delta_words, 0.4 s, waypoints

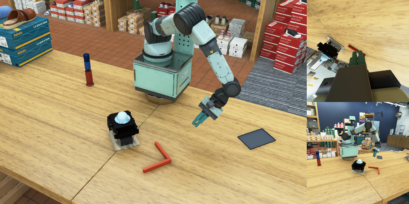R 187 855 1078, -60 80 -7, 73 51 -46, 6. Camera 973, 0 57 82, 100 0 0

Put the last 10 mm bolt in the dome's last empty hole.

R left 155 up 37 near 3 tipaway 20 cw 6 tipright 16 close 6
